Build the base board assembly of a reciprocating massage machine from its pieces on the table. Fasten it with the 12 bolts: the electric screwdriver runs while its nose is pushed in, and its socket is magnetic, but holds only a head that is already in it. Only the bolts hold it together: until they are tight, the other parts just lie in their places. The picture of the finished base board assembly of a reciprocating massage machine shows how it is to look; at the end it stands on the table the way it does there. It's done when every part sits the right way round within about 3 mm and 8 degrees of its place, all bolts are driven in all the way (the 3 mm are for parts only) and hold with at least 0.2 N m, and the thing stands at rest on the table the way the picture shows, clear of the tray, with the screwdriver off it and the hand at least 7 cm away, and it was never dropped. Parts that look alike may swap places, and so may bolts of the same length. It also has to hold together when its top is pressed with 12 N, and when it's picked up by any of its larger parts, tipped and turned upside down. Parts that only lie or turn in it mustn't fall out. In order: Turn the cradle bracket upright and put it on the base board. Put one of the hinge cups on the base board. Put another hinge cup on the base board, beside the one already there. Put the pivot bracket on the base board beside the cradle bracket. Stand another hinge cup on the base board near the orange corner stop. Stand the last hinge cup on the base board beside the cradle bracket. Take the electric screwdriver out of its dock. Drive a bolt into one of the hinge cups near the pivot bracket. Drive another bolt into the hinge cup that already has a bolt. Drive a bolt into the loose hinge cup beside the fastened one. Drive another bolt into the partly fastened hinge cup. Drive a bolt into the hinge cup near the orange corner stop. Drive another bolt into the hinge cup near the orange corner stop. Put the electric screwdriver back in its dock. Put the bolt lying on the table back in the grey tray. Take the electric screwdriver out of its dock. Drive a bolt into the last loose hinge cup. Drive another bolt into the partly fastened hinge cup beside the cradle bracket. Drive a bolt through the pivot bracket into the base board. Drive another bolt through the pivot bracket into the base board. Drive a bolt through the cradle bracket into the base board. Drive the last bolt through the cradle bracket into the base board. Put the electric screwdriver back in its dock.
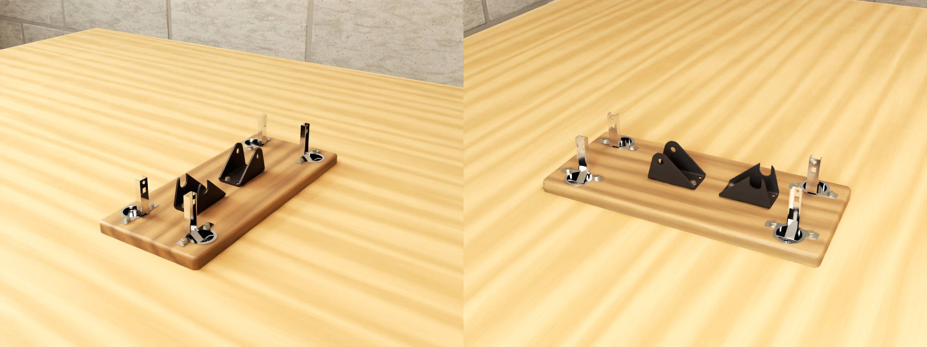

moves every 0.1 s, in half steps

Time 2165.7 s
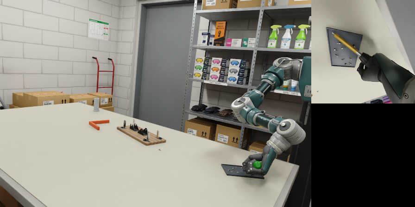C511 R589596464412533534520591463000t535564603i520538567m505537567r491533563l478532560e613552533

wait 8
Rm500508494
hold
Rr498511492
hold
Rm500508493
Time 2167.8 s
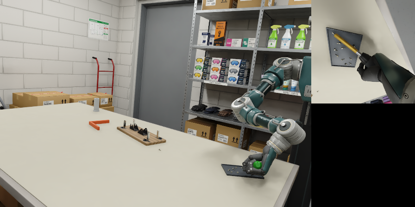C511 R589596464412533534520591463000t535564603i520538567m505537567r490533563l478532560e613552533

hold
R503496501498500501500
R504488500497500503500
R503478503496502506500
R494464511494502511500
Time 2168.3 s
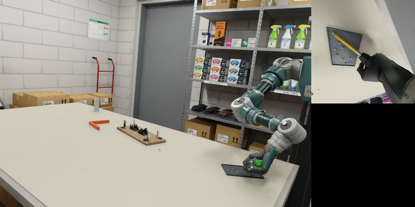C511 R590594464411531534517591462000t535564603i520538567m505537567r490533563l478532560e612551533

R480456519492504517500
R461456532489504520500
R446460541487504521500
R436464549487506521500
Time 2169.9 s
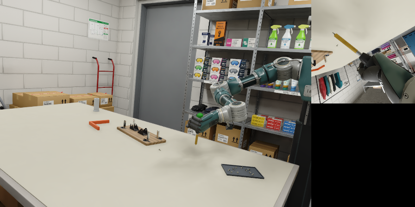C511 R538564506413491548457561433000t535564603i520538567m506536567r491533563l478532560e594536577

R440476558484508518500
R440476558484510518500e495476535
R440476558484510518500
R440478558483508516500l500508489
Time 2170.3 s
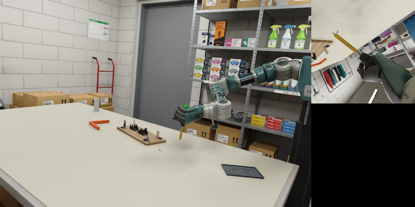C511 R524559519418486555445546430000t535564603i520538567m506536567r491533562l478532560e593532585

R441480560483508516500
R441482560483510516500
R441484560483510516500
R443486559482510514500
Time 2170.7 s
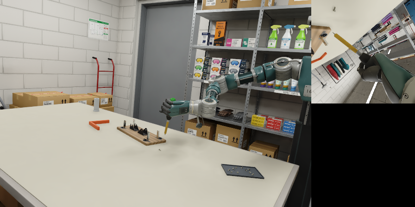C511 R510555532424484563435529429000t535564603i520538567m506536567r491533562l478532560e594530590

R446488558482510514500
R453494553484508513500
R464506543485506511500m500508494r499511491
R482522529488506507500
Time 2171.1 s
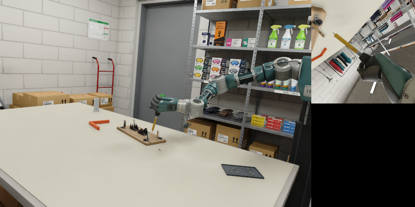C511 R499555544430485570429514431000t535564603i520538567m506536567r491533562l478532560e594530591

R497536519492504506500e503516486
R507542510495502504500
R508540508495502504500
R506530504494502502500
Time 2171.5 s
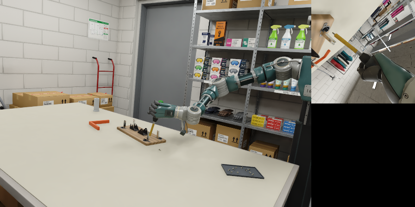C511 R499564547432485572426508433000t535564603i520538567m506537567r491533563l478532560e595534589

R505518502m499508493l500508489
hold
hold
hold
hold
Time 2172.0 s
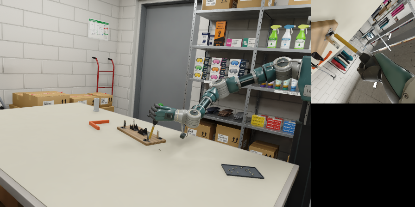C511 R499567547433486573426507433000t535564603i520538567m505537567r491533563l478532560e596535588

Rr499511492
Ri500509490
Rm500508493
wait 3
R504498500498502501500
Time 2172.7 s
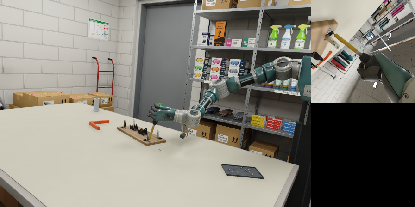C511 R499567547433486573426506433000t535564603i520538567m505537567r491533563l478531560e596535588

hold
hold
Ri501509489r499510491
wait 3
Rr498510491
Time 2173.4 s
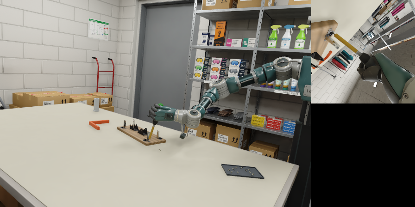C511 R499567547433486573426506433000t535564603i520538567m505537567r490533563l478532560e596535587

hold
R503496501
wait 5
Rm500508493r499511491
hold
hold
hold
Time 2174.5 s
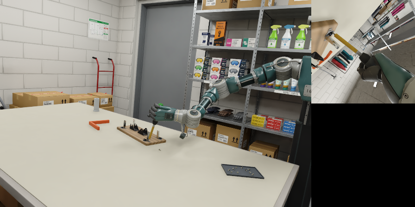C511 R499567547433486573426506433000t535564603i520538567m506537567r491533563l478532560e596535588

hold
hold
hold
hold
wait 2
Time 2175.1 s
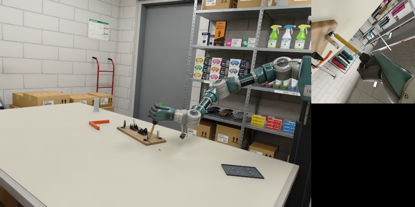C511 R499567547433486573426506433000t535564603i520538567m506537567r491533563l478532560e596535588

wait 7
Rr499511492
hold
hold
hold
Ri501509489
hold
hold
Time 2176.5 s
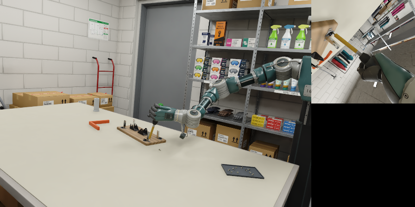C511 R499567547433486573426506433000t535564603i520538567m506537567r491533563l478532560e596535588

hold
Rr499510491
hold
hold
Rl501509489
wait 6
Rl500508489
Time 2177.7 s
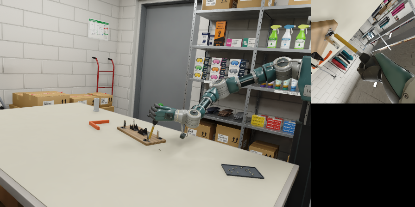C511 R499567547433486573426506433000t535564603i520538567m506537567r491533563l478532560e596535588

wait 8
Rl500508489
hold
hold
hold
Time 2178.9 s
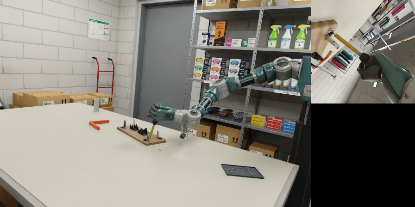C511 R499567547433486573426506433000t535564603i520538567m506537567r491533563l478532560e596535588

hold
hold
hold
hold
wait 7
